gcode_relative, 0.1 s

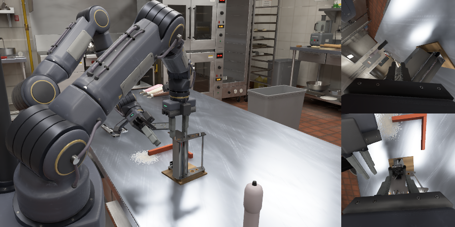R 492 116 157, -1 1 -100, 99 16 -1, 42. L 408 126 139, 15 -90 -42, 67 41 -62, 13. Base. Camera 36 -744 529, 42 86 -30, 90 -45 0

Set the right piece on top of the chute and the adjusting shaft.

T1 G91 G1 X-0.1 Y0.0 Z0.0 A-0.1 B-0.4 C-0.4 S31.7
